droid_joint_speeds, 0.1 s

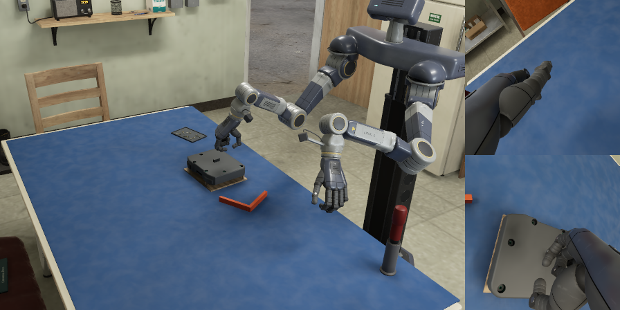R joints -1 56 -8 62 -8 -99 20, 625 -195 887, -29 -3 -96, 91 -32 -26, 9, tips 18 30 106, 18 64 108, 7 43 74, -10 40 66, -21 39 59. L joints 37 71 -59 70 32 -100 96, 631 328 943, 19 -23 -95, -24 -95 18, 0, tips 65 -95 80, 23 -81 104, 5 -84 111, -13 -78 106, -32 -68 91. Torso joints 530. Base. Camera 1500 1257 1728, -46 -76 -45, -86 51 2

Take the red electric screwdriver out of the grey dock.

[0.00, 0.00, 0.00, 0.00, 0.00, 0.00, 0.00, 0.90, 0.000, 0.000, 0.000, 0.000, 0.000, 0.000, 0.000, 0.000, 0.000, 0.000, 0.000, 0.000, 0.000, 0.000, 0.000, 0.58, -0.17, 0.20, 0.43, 0.02, 0.36, -0.33, 1.00, 0.000, 0.000, 0.000, 0.000, 0.000, 0.000, 0.000, 0.000, 0.000, 0.000, 0.000, 0.000, 0.000, 0.000, 0.000, 0.000, 0.000, 0.000, 0.00]
